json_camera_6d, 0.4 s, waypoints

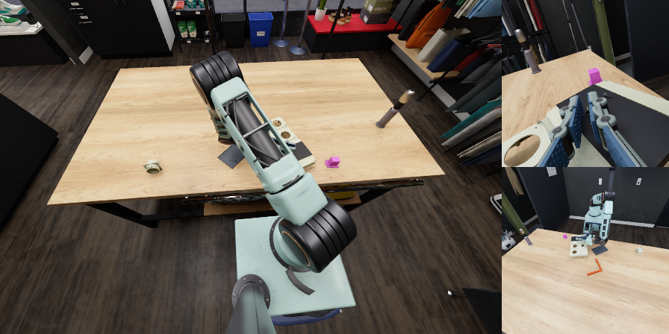R 173 -88 736, 98 17 12, -9 86 -50, 11. Base. Camera 1428, 0 -50 -87
{"arm": {"position": [0.173, -0.088, 0.736], "rotation": [0.185, -0.480, -0.857, -0.086, 0.861, -0.501], "gripper": 0.011}, "base": [0.000, 0.000, 0.000]}

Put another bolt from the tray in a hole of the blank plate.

{"arm": {"position": [0.173, -0.085, 0.741], "rotation": [0.186, -0.480, -0.857, -0.085, 0.861, -0.501], "gripper": 0.011}, "base": [0.000, 0.000, 0.000]}
